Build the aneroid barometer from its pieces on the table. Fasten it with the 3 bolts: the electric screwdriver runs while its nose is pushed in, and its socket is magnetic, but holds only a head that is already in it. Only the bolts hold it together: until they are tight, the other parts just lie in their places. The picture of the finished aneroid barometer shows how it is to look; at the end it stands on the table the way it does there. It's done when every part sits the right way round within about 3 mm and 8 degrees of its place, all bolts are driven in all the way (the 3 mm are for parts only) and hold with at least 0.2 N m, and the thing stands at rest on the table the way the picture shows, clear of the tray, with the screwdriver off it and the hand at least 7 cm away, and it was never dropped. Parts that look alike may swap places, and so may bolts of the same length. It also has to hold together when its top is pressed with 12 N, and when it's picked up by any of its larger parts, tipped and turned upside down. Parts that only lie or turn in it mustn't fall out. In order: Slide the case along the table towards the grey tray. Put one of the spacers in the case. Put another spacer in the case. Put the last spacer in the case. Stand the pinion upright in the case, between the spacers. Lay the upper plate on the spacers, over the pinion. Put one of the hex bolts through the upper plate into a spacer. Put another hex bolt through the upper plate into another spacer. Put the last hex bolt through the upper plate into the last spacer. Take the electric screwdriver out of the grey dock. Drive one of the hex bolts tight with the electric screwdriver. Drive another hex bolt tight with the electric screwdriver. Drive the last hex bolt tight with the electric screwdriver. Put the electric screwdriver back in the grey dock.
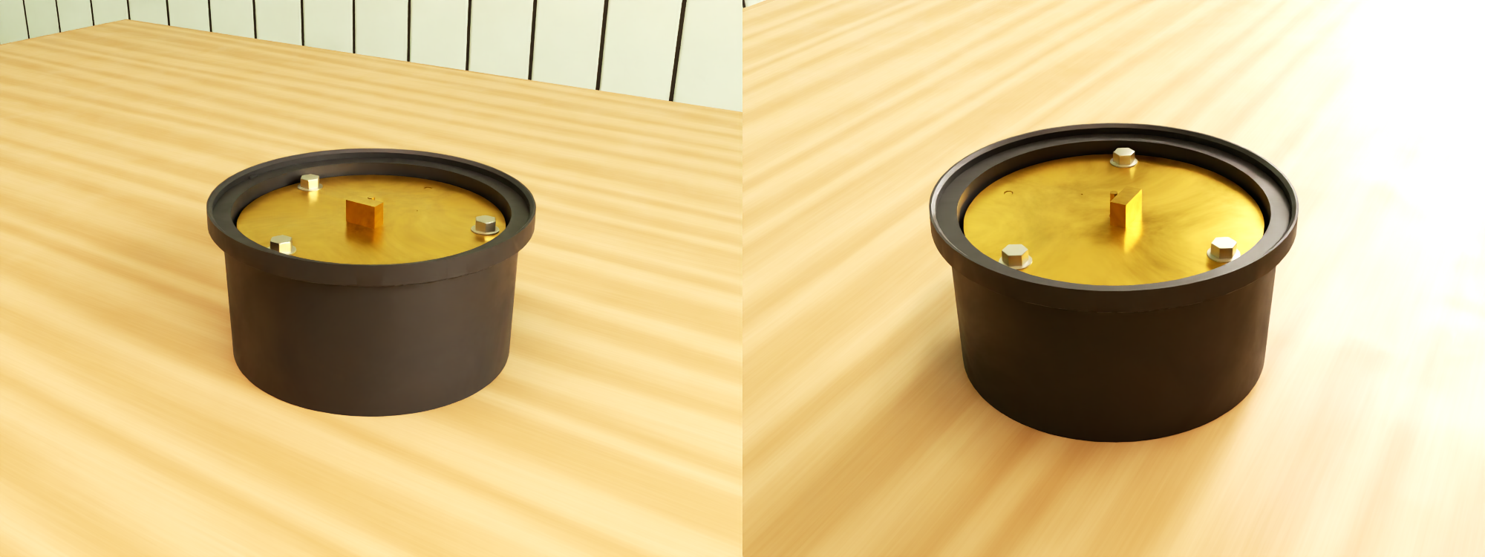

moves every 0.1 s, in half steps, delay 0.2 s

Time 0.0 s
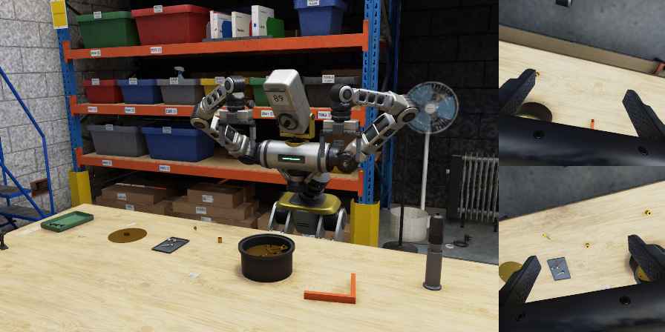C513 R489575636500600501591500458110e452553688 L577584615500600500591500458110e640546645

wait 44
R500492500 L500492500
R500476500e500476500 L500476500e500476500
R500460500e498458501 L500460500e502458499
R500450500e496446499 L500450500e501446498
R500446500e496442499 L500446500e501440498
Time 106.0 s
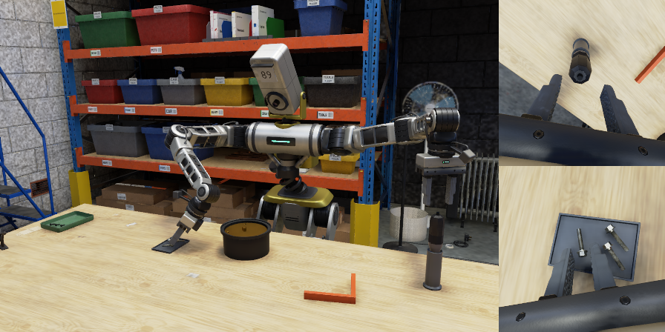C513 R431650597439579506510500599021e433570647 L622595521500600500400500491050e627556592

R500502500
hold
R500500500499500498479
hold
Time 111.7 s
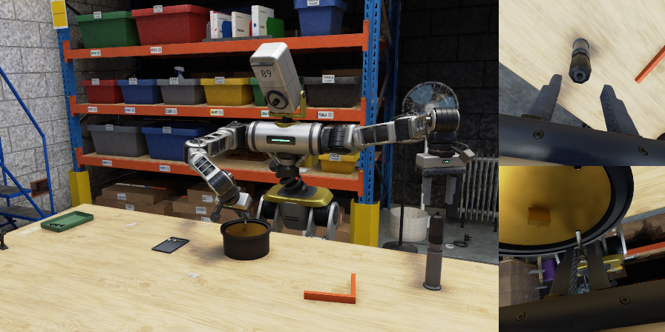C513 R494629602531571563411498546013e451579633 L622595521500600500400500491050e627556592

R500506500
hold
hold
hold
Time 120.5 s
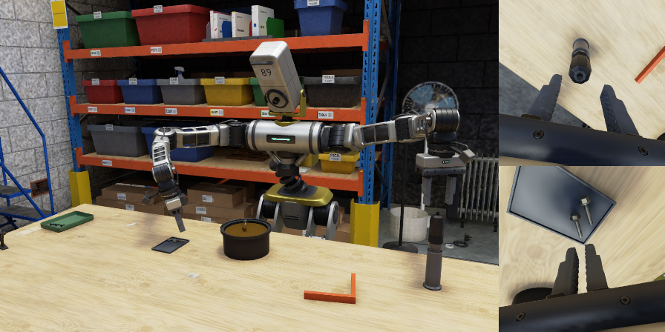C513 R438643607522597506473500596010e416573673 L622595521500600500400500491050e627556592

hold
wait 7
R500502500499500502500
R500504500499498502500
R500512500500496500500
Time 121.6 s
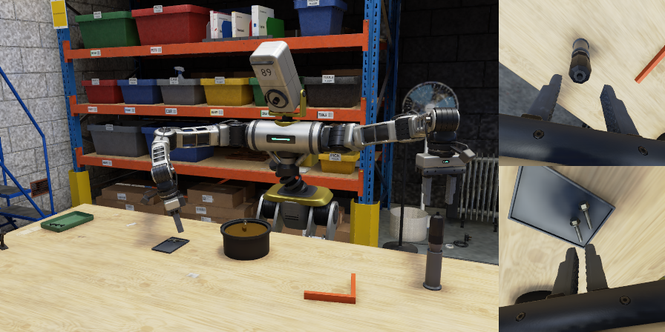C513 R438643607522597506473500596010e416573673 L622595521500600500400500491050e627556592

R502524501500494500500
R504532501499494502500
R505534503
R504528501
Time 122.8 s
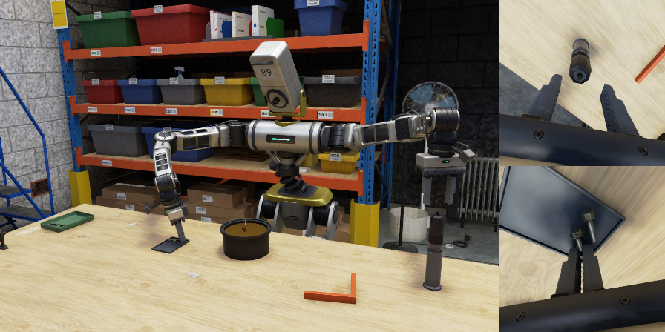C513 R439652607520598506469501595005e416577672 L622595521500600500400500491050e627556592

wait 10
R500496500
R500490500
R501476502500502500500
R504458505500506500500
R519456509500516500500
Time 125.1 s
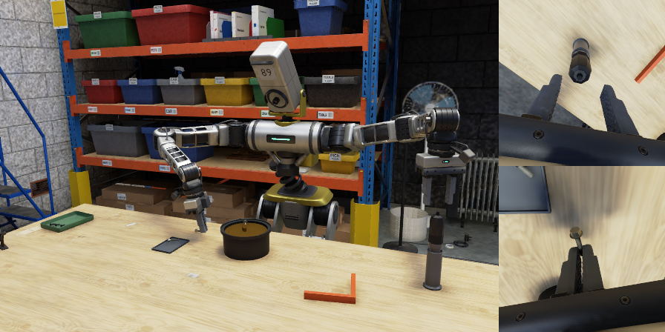C513 R462648613519598492535501594005e415574676 L622595521500600500400500491050e627556592

R509512504500510500500
R501508502
R498504501
hold
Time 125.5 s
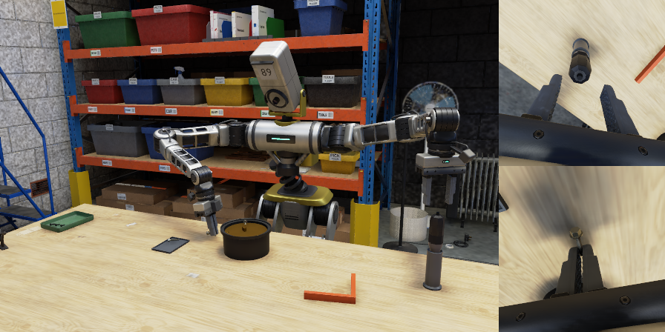C513 R467651614518598489548501588005e415575675 L622595521500600500400500491050e627556592

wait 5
R500502500
R498506501
R500508500
R499506498
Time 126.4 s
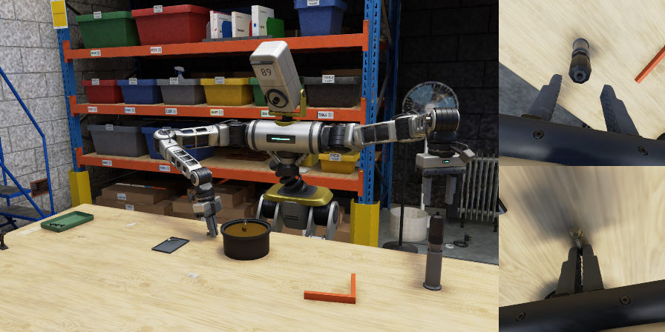C513 R466652614518598490548500588005e415575675 L622595521500600500400500491050e627556592

R501504498
hold
hold
hold
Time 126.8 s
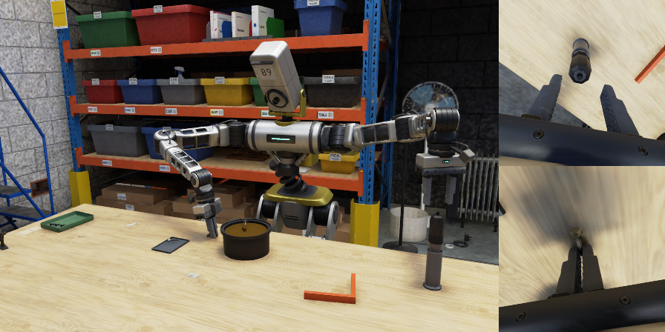C513 R466653614518598490548500587005e415576674 L622595521500600500400500491050e627556592

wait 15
R500500500500500500514
R500500500500500500509
hold
hold
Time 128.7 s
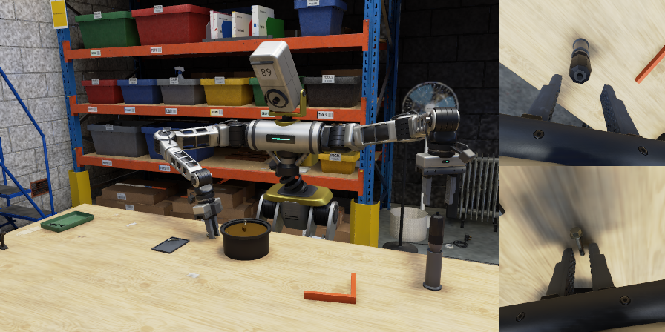C513 R466653614518598490548500587016e415576674 L622595521500600500400500491050e627556592

hold
R498496501
R498492501
R498476501
R496458501501496502500
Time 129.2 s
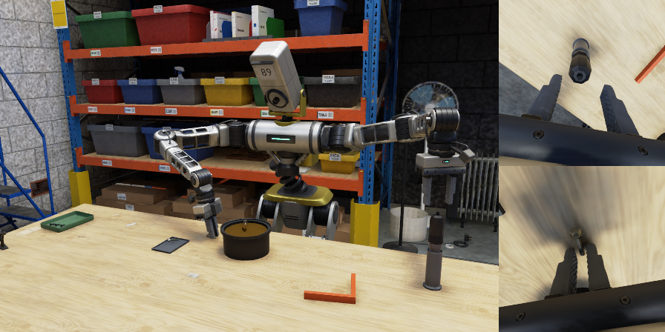C513 R466653614518598490548500587014e415575674 L622595521500600500400500491050e627556592

R496448501501486504500
R497452503504472507500
R497468503505456511500e509474481
R494486502504444515500 Le500500500
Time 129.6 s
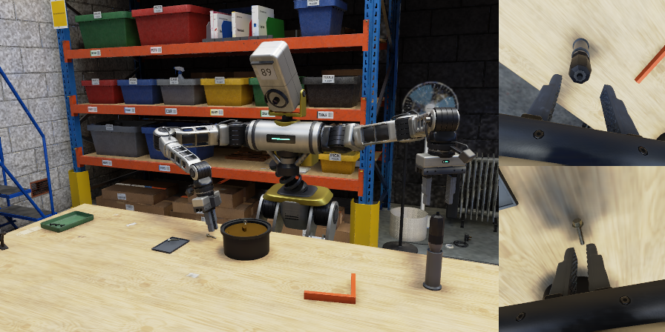C513 R466645614517598490544501590014e415572676 L622595521500600500400500491050e627556592

R492496502503436518500e511488472
R493500504501434518500
R493506506499432519500
R493504504495432520500
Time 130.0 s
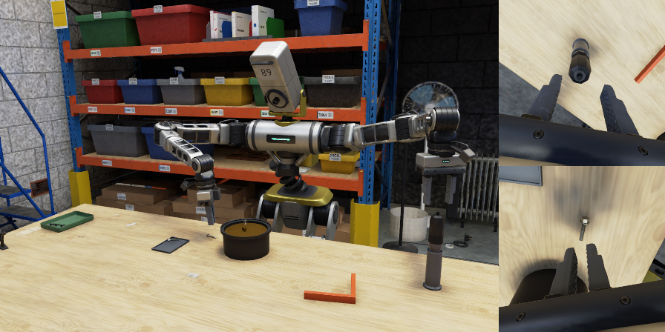C513 R464640615509600498506501600014e417567671 L622595521500600500400500491050e627555592

R495504504493432519500
R493504504492434517507
R493504504490434515500e496490509
R493504504487432514500
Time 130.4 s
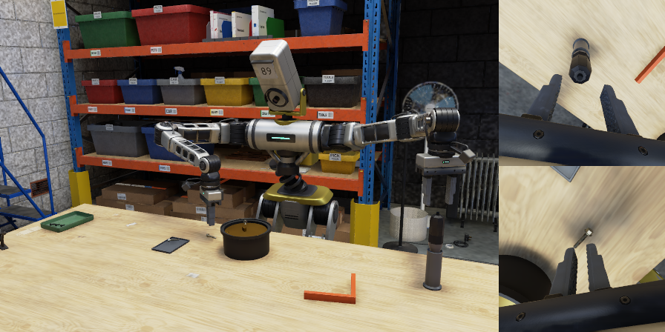C513 R463642616494600496450501587016e418567668 L622595521500600500400500491050e628555592

R493504504485432513500
R490504503484434511500
R490504503484434509500
R493502504483432505500
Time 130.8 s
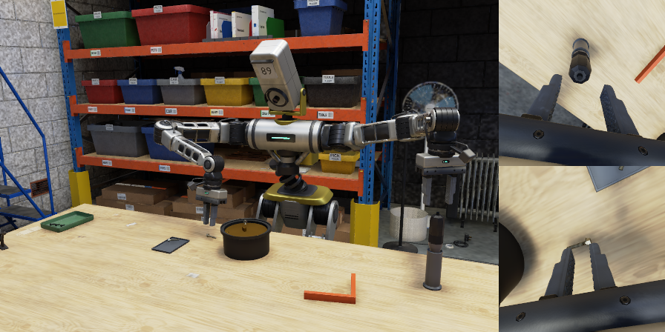C513 R461643617490598481414501551021e416566674 L622595521500600500400500491050e628555592

R493502504482432503500e483504565
R493504504482432501500 Le498506499
R495504505481432499500e489508572
R496506507481432497500
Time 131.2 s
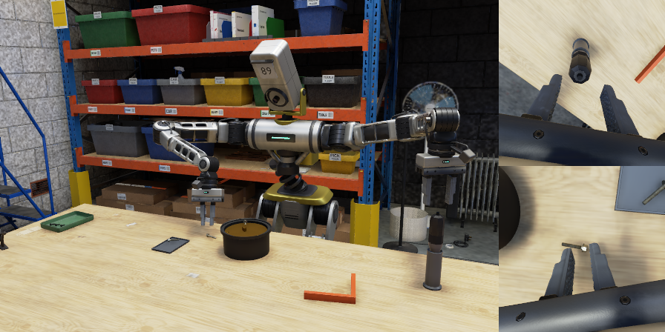C513 R459643618501594465400502502021e412568688 L622595521500600500400500491050e628555592

R495504505482436495500
R493504506485438492500
R494502502487440491500
R494504502487444491500e501520518
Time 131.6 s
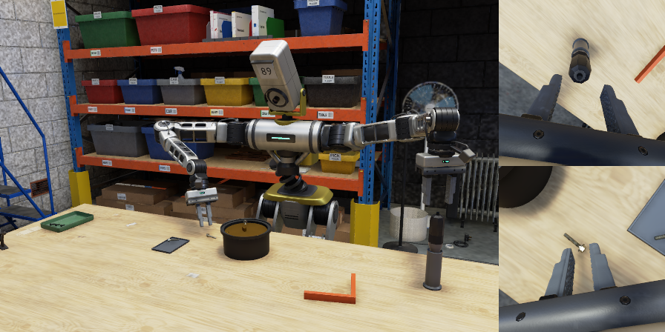C513 R459644619520589458408502460021e411569698 L622595521500600500400500491050e628555592

R494506502487446491500
R494504502489450491500
R496500501491458490500
R501502502496472493500
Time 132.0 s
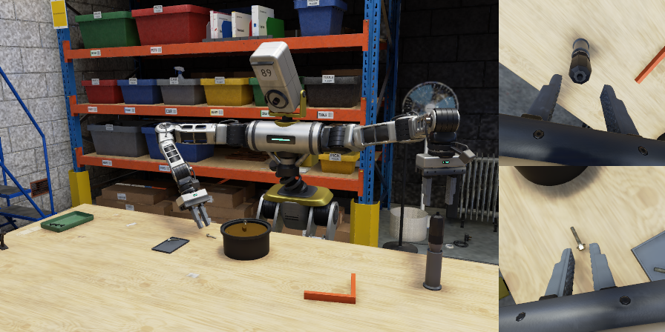C513 R457645619545582464436501423021e411573702 L622595521500600500400500491050e627556592

R501502502497486497500
hold
R500500500500498500500
R500500500
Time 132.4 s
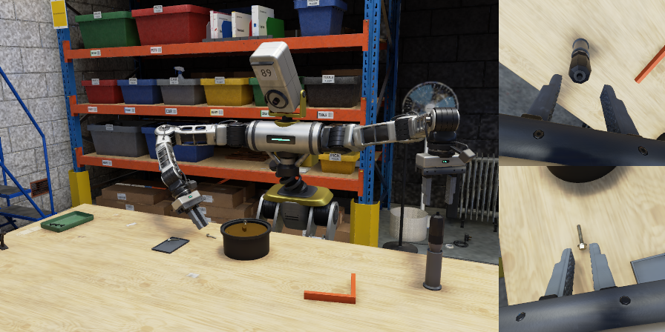C513 R456645619554578470451501413021e411575701 L622595521500600500400500491050e627556592

hold
hold
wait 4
R502504499
R506508498
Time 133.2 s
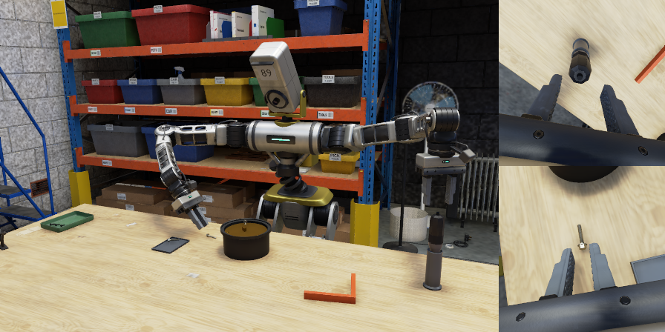C513 R456645619555578470451501413021e411575701 L622595521500600500400500491050e627556592

R511516495501502502500
R516524491
R520526490
R518524489
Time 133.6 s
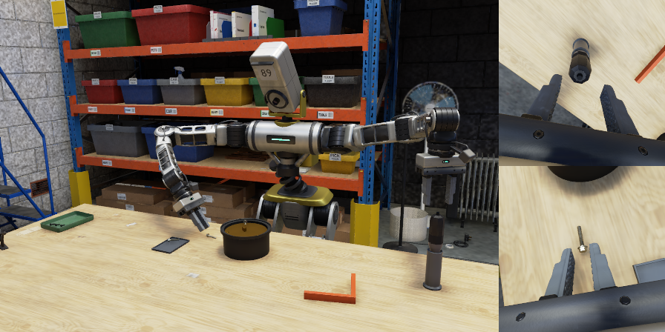C513 R459649618554579470451501413021e411575698 L622595521500600500400500491050e627556592

R512516492
R506508498
R502504499
hold
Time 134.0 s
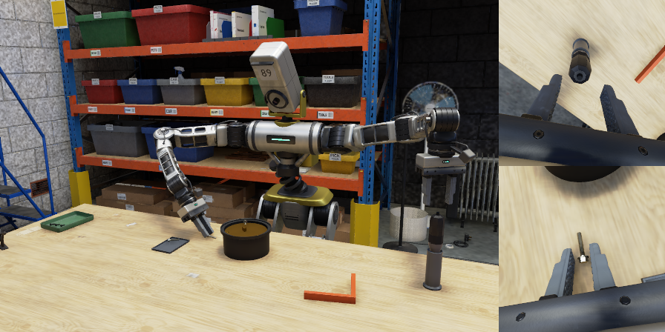C513 R462652617554579470451501413021e411577695 L622595521500600500400500491050e627556592

hold
R500500500500500500479
hold
hold
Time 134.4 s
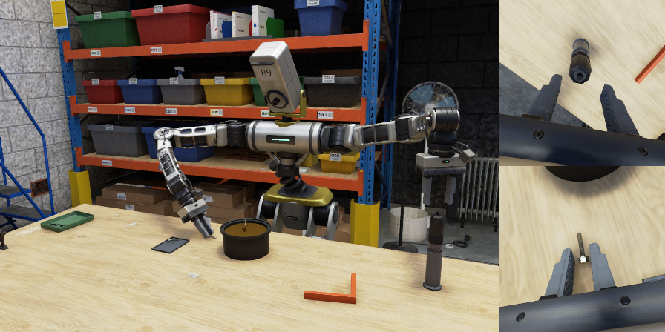C513 R462653617554579470450501413021e411577695 L622595521500600500400500491050e627556592

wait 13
R500498500
R499492502
R500482500501500502500
R506470492505496509500
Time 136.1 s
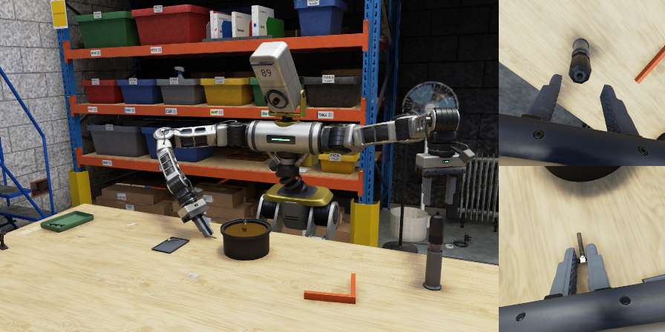C513 R462652617554579470451501413013e411577695 L622595521500600500400500491050e627556592

R512458484509490518500
R518446474514484529500
R521436465520478542500
R527428455521474552500
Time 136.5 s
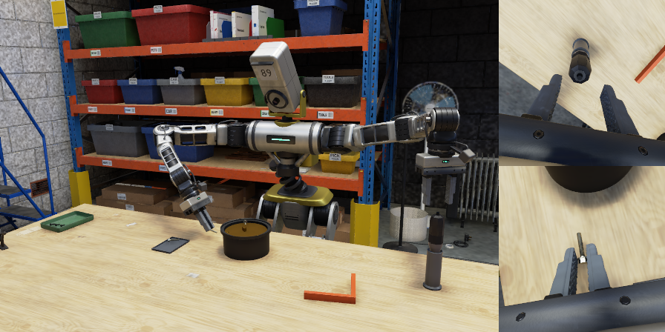C513 R464643614545587479457500410013e412570688 L622595521500600500400500491050e627556592

R530424450521470559500
R528430451517470560500
R525440449515470560500
R526452451511470561500
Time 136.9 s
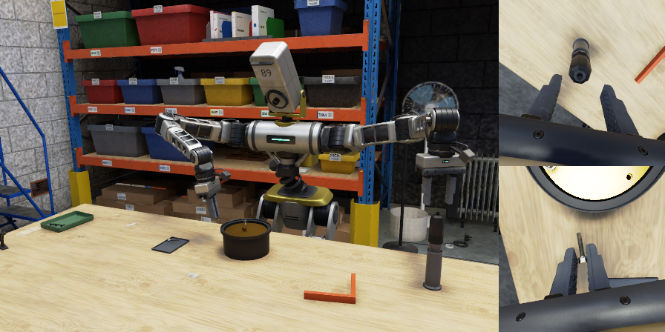C513 R470628604507600499477501403013e425554661 L622595521500600500400500491050e627556592

R528460453507470562500
R528466453503468562500
R530472452498470561500
R527484457497472555500
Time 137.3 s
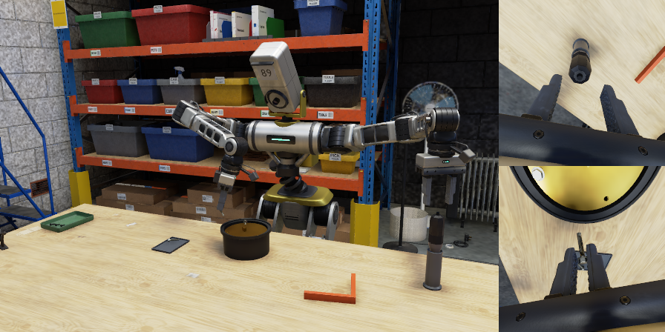C513 R475618593461592502500502400013e449544641 L622595521500600500400500491050e627556592

R525496464496476545500
R516516475496484530500
R509532487497492518500
R502542493498496507500
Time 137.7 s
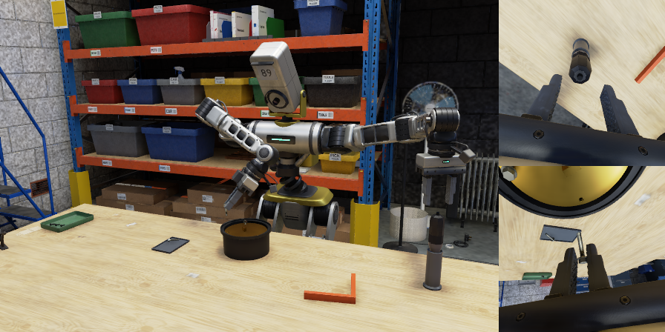C513 R480617585433574491516502401013e468544633 L622595521500600500400500491050e627556592

R501544496
R501536498e510516491
R502526501
R502514501
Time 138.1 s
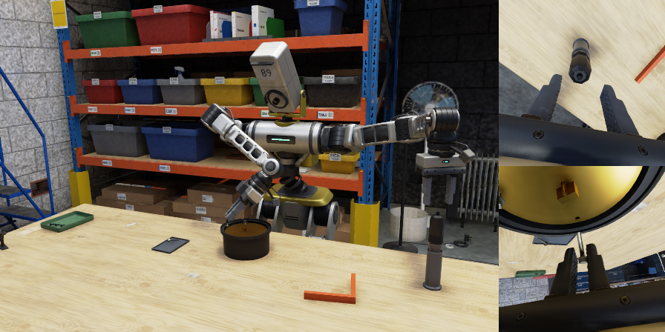C513 R480625584431572489517502402013e471548630 L622595521500600500400500491050e627556592

R500508500
hold
hold
hold
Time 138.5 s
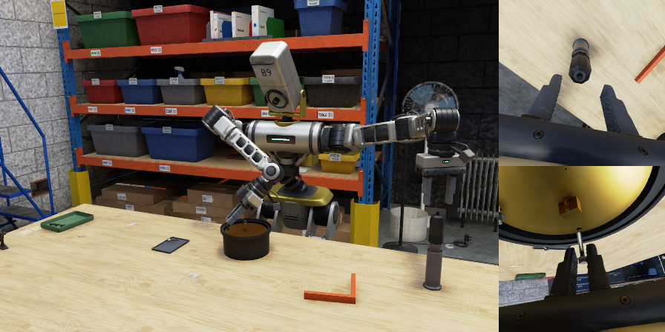C513 R481628584431572489518501402013e472550629 L622595521500600500400500491050e627556592

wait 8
R501502502
hold
R500504500e493512498
R499506498
R499508498e491518496
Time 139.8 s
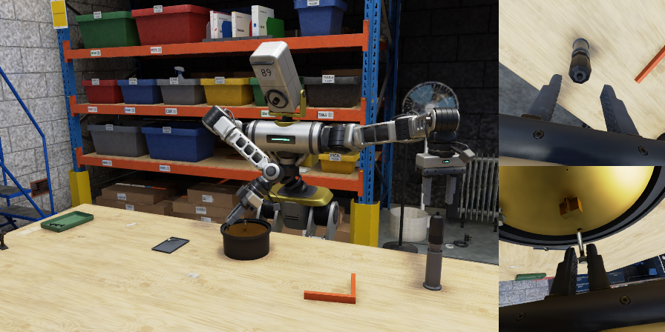C513 R481628584431572489518501402013e471551629 L622595521500600500400500491050e627556592

R500508500
R500508500
hold
R500508500
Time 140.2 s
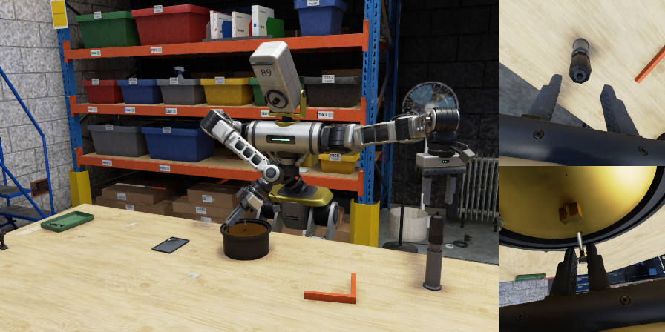C513 R481630584431571489517501402013e470553629 L622595521500600500400500491050e627556592

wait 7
R500504500
R500498500
R502494499
hold
hold
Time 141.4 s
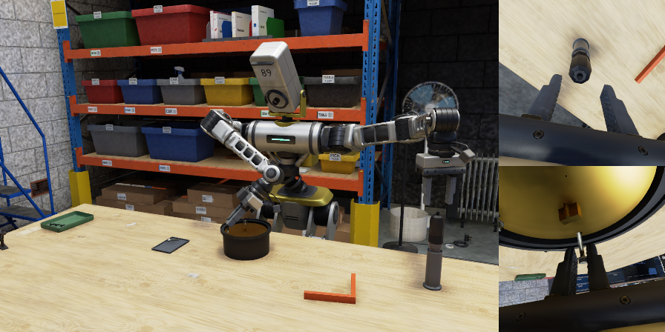C513 R481629584431572489518502402013e470553629 L622595521500600500400500491050e627556592

R499504498
R498508501
R499510502
R501508502
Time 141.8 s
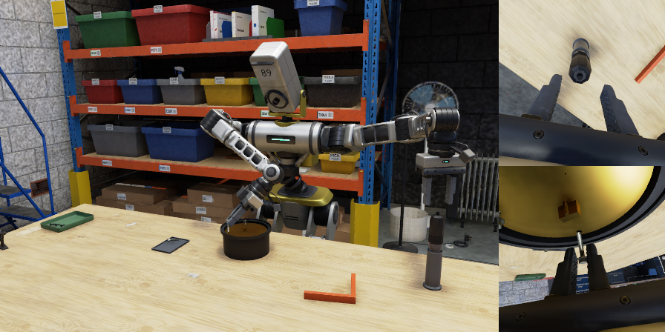C513 R481629584431572489518502402013e470553629 L622595521500600500400500491050e627556592

R500504500
hold
hold
hold
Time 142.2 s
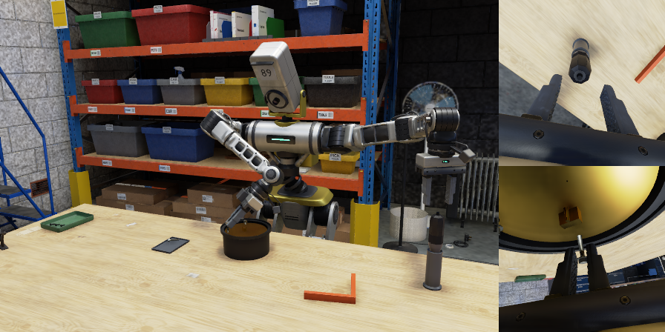C513 R481631584431572489518502402013e470554629 L622595521500600500400500491050e627556592

hold
R500502500
R500506500
R500508500
R500508500
R500508500
R500510500
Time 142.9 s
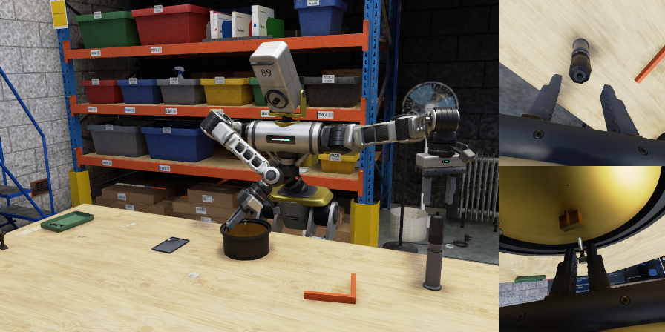C513 R481632584431572489518502402013e470555628 L622595521500600500400500491050e627556592

R502508499
R502508501
R501506502
R501504502
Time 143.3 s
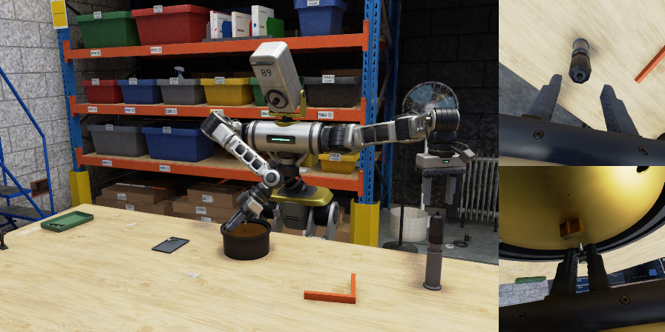C513 R481634584431572489518502402013e471556628 L622595521500600500400500491050e627556592

R502502501500500500500
hold
hold
hold
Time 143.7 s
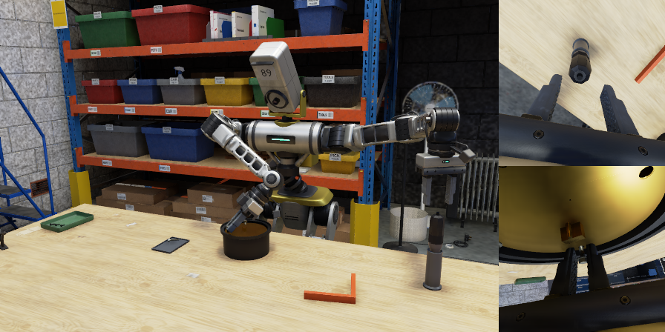C513 R481634584431571489518501402013e471556628 L622595521500600500400500491050e627556592

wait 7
R502500499500500500515
R502500499500500500506
hold
R498500501
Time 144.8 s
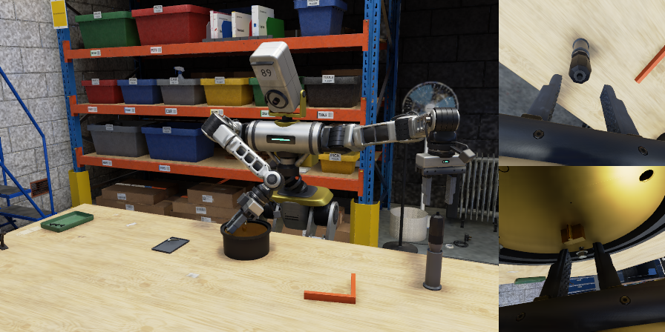C513 R481634584431571488518501402027e471556628 L622595521500600500400500491050e627556592

hold
R498496501
R498490501
R499478502501500498500
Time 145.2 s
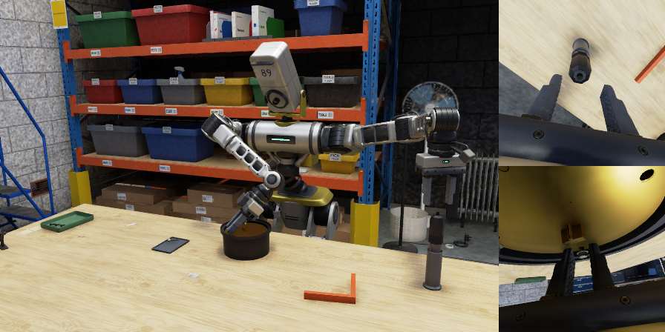C513 R481634584431571488518501402019e471556628 L622595521500600500400500491050e627556592

R497462503501500496500
R483460507501498487500
R466472512504496476500
R445494520509496464500
